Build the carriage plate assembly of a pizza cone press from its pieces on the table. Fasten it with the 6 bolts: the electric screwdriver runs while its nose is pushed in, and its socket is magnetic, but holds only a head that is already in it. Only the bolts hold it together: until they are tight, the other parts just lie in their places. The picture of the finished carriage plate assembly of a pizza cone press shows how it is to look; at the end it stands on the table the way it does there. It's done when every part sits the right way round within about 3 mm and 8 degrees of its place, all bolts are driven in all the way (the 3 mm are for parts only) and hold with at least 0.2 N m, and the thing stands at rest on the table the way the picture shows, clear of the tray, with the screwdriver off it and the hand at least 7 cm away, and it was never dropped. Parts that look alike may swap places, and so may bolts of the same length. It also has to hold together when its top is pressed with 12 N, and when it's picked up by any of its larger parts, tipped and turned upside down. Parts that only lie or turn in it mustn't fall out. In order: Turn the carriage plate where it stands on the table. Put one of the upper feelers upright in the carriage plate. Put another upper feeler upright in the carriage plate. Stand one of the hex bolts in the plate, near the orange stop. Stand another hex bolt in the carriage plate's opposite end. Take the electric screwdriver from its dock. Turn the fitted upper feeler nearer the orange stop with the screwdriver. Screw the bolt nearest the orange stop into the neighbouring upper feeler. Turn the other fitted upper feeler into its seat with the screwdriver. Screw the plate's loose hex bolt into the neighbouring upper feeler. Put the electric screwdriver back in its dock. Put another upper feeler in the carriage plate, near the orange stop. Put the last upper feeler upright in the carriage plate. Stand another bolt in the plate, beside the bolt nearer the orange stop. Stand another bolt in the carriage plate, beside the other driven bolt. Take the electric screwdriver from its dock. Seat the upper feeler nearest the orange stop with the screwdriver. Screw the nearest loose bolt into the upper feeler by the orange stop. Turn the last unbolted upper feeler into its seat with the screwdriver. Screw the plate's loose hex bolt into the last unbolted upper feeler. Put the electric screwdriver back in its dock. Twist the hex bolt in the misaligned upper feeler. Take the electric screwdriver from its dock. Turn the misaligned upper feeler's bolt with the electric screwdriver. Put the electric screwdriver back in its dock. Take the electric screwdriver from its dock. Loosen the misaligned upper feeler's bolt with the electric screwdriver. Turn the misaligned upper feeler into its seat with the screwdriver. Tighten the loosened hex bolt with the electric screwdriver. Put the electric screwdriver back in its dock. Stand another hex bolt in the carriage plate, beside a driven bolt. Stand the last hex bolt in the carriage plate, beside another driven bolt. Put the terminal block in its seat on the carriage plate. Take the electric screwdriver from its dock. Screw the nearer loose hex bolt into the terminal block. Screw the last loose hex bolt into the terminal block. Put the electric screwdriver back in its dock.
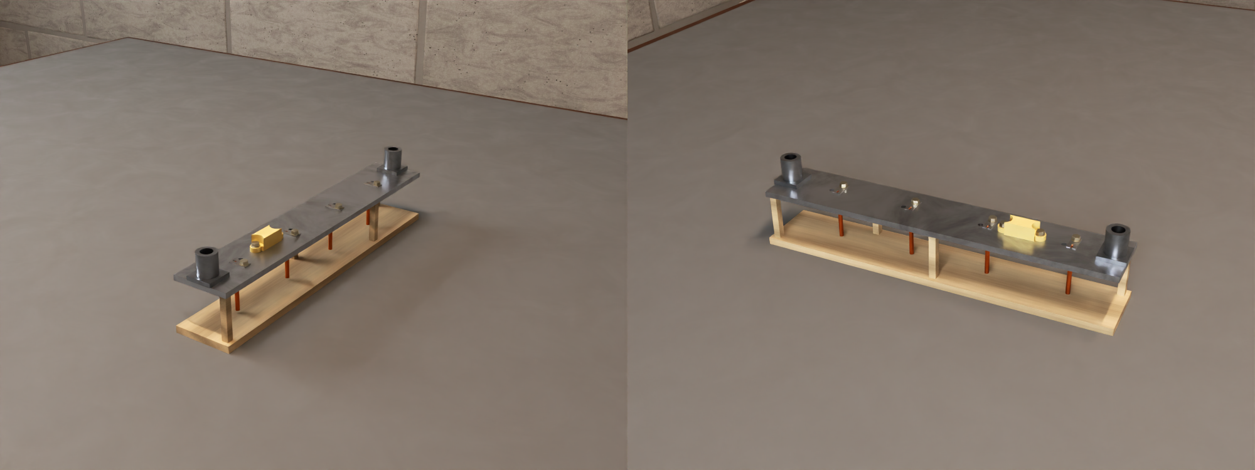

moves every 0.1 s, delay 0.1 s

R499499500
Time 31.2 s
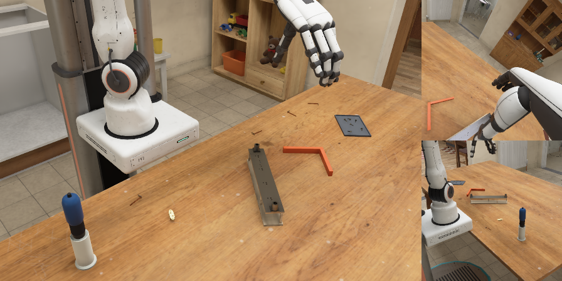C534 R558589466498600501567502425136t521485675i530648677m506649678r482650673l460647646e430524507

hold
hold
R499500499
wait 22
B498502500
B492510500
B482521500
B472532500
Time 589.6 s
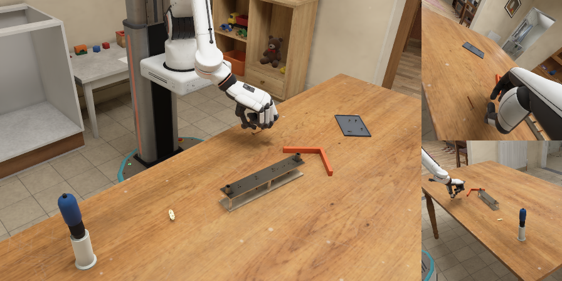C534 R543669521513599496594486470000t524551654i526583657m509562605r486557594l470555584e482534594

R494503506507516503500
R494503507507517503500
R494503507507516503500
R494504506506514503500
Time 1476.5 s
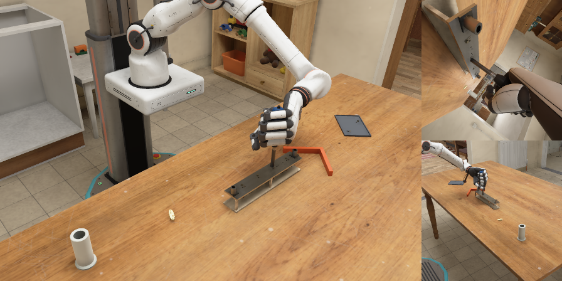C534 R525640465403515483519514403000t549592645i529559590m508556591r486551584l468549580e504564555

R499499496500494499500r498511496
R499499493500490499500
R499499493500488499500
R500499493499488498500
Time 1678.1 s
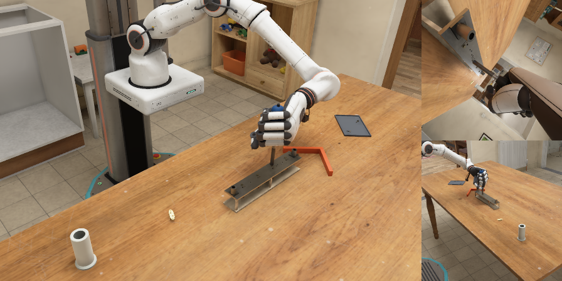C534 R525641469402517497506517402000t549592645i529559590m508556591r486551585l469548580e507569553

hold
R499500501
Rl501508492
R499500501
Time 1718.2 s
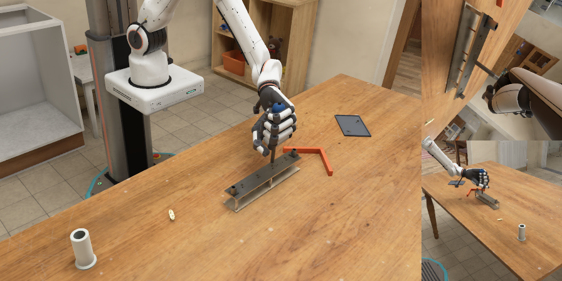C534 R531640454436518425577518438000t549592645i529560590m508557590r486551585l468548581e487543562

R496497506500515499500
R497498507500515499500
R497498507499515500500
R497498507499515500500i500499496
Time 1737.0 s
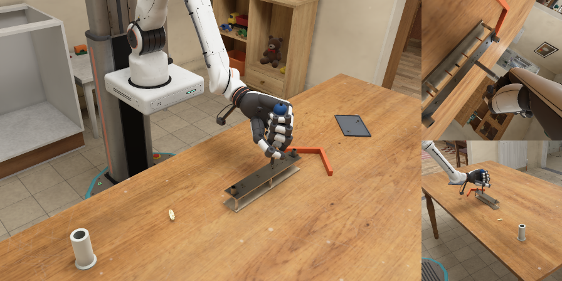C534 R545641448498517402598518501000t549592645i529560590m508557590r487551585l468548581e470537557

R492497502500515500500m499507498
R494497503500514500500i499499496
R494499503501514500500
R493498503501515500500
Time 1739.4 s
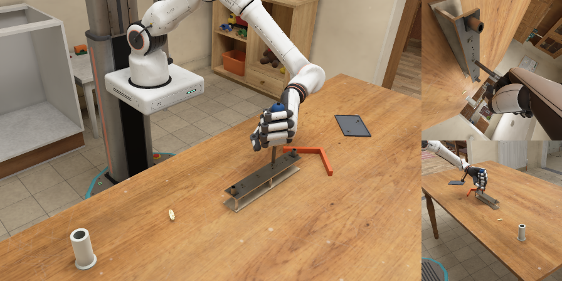C534 R525641464405518477527519406000t549592645i529559590m508557590r486551585l468548581e501558557

R500498506500514500500
R500498505499511500500
R499497504499508500500i499500497r499510496
R499497502500505500500l501507491
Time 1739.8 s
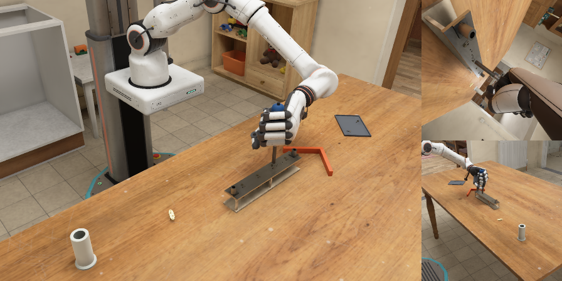C534 R525641468402518494509519402000t549592645i529559590m508557590r486551585l468548581e505566554

R499498500
hold
Rm499506498
hold
Ri500499497
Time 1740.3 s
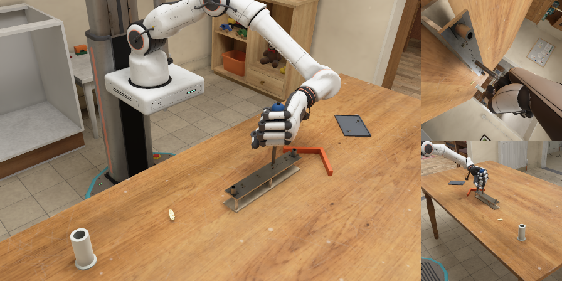C534 R525640469402518497506520402000t549592645i529560590m508557590r486551585l468548581e506568553

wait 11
Ri500500497
hold
hold
hold
hold
hold
hold
Rl501508492
hold
hold
hold
Rr499511496
hold
Ri499500496
hold
hold
hold
hold
hold
hold
R499496500
R499492500
R498490500i500499497
R498491500
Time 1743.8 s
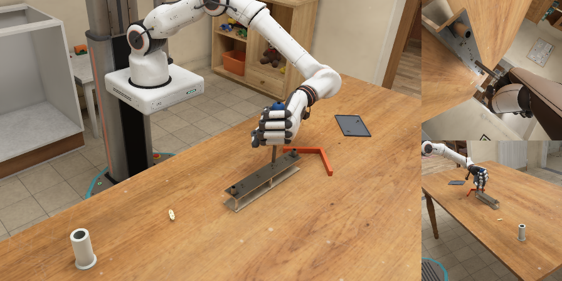C534 R525640468402517497506519402000t549592645i529560590m508557590r487551585l468548581e506568553

R499494500
hold
hold
Rm498506499
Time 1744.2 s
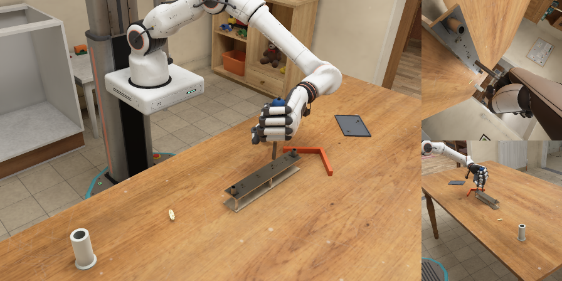C534 R525637468402518497506519402000t549592645i529560590m508557590r487551585l468548581e505567553

hold
Rr498511496
hold
Rm499506498
hold
Ri499499496
Rm500506498
hold
hold
hold
hold
hold
hold
Ri500500496
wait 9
Ri500499497
hold
hold
R499497500l500507491
R499494500
R495489498
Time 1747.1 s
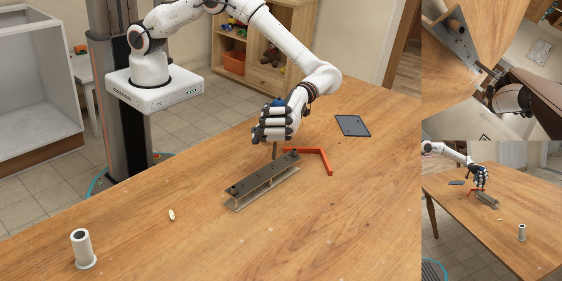C534 R525637468402517497506519402000t549592645i529559590m508557590r486551585l468548581e505567553

R488484493500501499500r499510496
R478483486500502499500l501508491
R468490479501502500500
R460495474501502500500
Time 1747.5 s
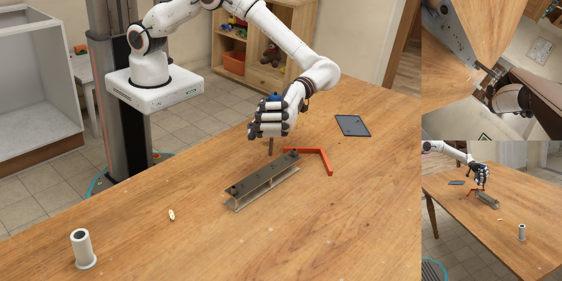C534 R522632466402517498505519402000t549592645i529559590m508557590r486551585l468548581e502563552

R457497474
R457496474501500499500l501508491
R458497472501500499500i499500497
R459498471500501498500
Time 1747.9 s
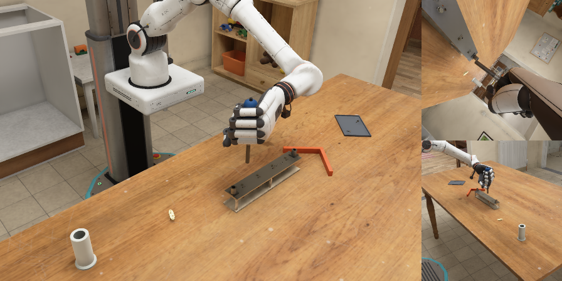C534 R505630455401516501502521402000t549592645i529559590m508557590r486551585l468548581e494558547

R460499472
R459497473500500498500
R460497473
R459496473
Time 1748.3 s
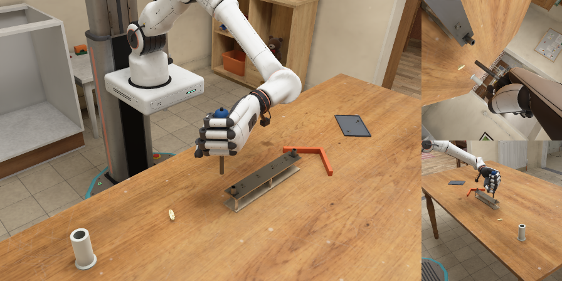C534 R484630441401517504500523403000t549592645i529560590m508557590r486551585l468548581e486556541

R458496473500499498500
R457496473
R457497474499499498500
R458497474
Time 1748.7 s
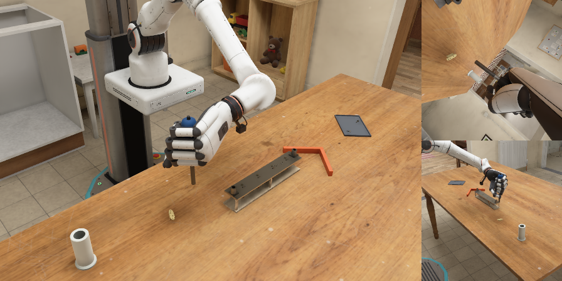C534 R466628429402517505500524403000t549592645i529560590m508557590r486551585l468548581e477555536

R458496472498498498500
R458497472i500500496
R457498473
R457499473499497499500
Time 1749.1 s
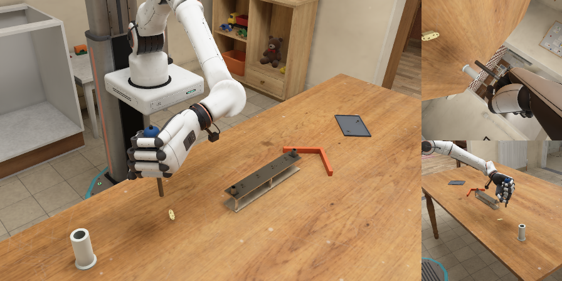C534 R447628416402518504500523403000t549592645i529560590m508557590r486551585l468548581e469556531

R458499474498497499500l501508492
R459499474498497499500i500499497
R459498474498496500500m499505498
R460497475498496500500
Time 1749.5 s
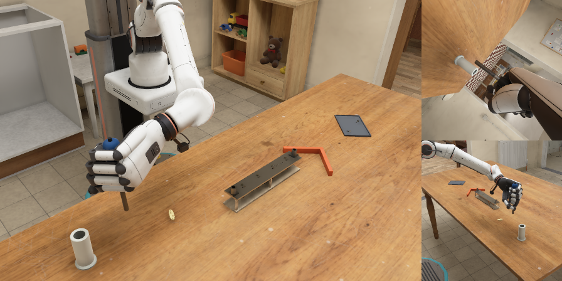C534 R428628404402518503502522402000t549592645i529560590m508557590r486551585l469548581e461558526

R463495477498496500500
R468496481498496500500
R475498486497497499500
R485500492
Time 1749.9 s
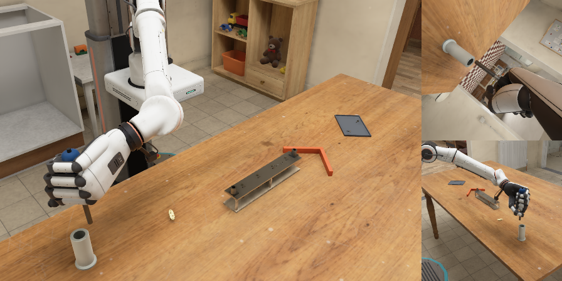C534 R412627394401517499504521402000t549592645i530560590m508557590r486551585l469548581e454562521

R495502496
R500502499
hold
hold
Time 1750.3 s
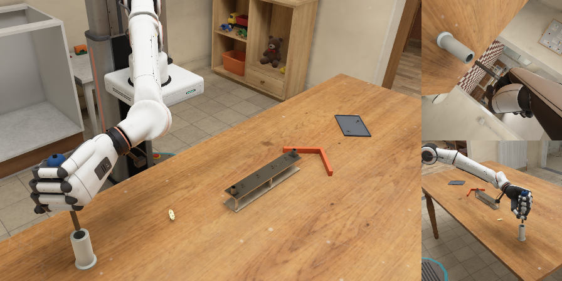C534 R408629391401517497506519402000t549592645i529560590m508557590r486551585l469548581e452563520

hold
hold
Rm499506499
Ri499499497
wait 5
Rr498511496
hold
hold
hold
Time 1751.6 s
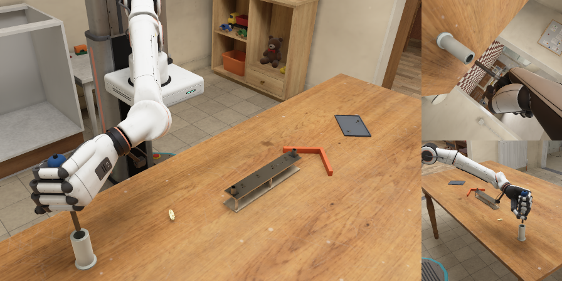C534 R408629391401517497506519402000t549592645i529560590m508557591r486551585l468548581e452563520

Ri500500496
Rm499506498
hold
R501500502
R501503503500501500500
R500509503
R499513503
R499517503
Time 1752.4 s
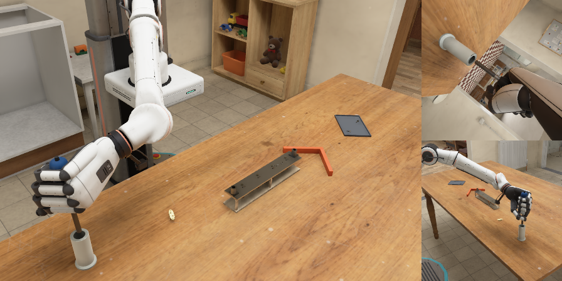C534 R408630391401516498505519402000t549592645i529560590m508557591r486551585l468548581e452564519

R500520502
R500522502
R500523502
R499522501
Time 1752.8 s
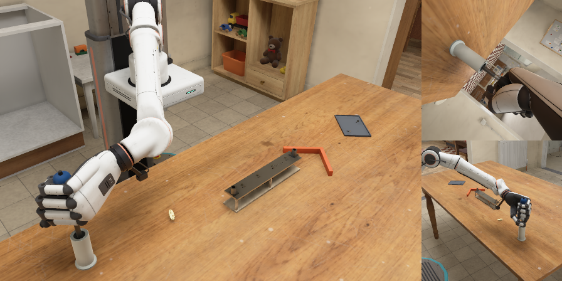C534 R408641392401516498505519402000t549592645i529560590m508557591r486551585l468548581e453569517

R499520501m499505498
R500514501i500499497
R502508502
hold
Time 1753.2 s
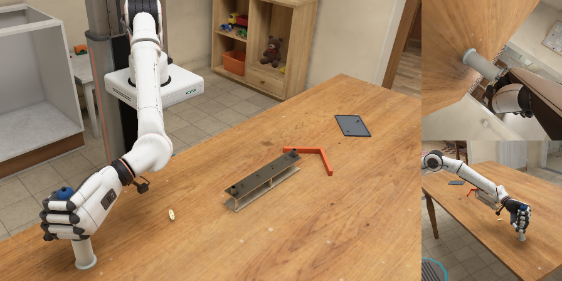C534 R407649392401516498505519402000t549592645i529560590m508557590r486551585l468548581e453574514

hold
Ri499499497
hold
Rm500506498
R500499501
hold
